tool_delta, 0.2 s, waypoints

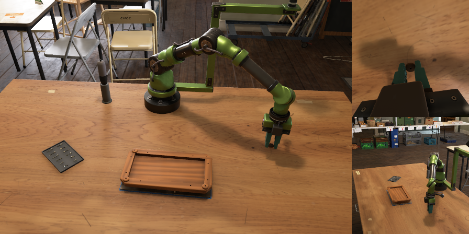R 373 782 844, 1 100 0, -98 1 22, 21. Camera 830, 1 61 79, 100 -1 0

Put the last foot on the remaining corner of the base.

R522548494499500509479
